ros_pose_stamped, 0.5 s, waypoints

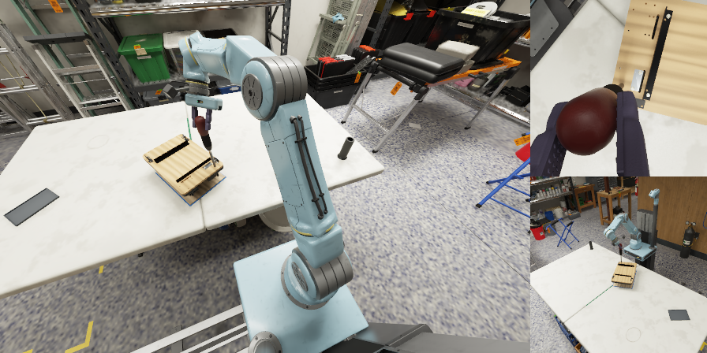R 543 202 297, -41 31 -86, 59 80 1, 34. Base. Camera 11 159 638, 59 -21 -78, -34 -94 0
pose: {position: {x: 0.5434, y: 0.2017, z: 0.2971}, orientation: {x: -0.300, y: -0.915, z: -0.087, w: 0.254}}
gripper: {position: 0.0342}
base: {forward: 0.0000, left: 0.0000, turn_left: 0.000}

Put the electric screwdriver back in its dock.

pose: {position: {x: 0.5435, y: 0.2020, z: 0.2971}, orientation: {x: -0.299, y: -0.915, z: -0.090, w: 0.254}}
gripper: {position: 0.0258}
base: {forward: -0.0001, left: 0.0002, turn_left: 0.000}
